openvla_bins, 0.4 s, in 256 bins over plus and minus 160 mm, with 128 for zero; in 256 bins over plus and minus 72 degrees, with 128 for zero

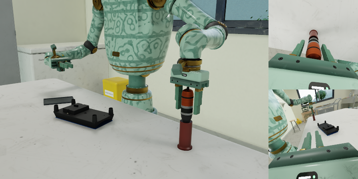R -338 -121 1347, 66 25 -71, -75 16 -64, 15. L 166 56 811, 0 97 25, -66 -19 73, 58. Base. Camera 395, 0 -97 -25

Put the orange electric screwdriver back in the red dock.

128 128 128 128 128 128 34 128 121 126 128 128 128 135 128 128 128
